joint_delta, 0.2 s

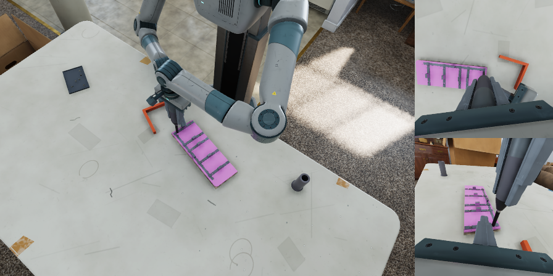R joints 10 25 -53 121 -157 44 0, 450 78 47, 45 75 -48, 86 -50 1, 0. L joints 71 28 -86 117 -107 93 -92, 485 73 134, -1 -1 -100, 0 -100 1, 37. Torso joints 751. Base. Camera 890 501 1056, -39 -26 -88, -60 80 3

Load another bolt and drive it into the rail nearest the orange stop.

R501499498494502503500500 L504500502500507504500463 B500500500
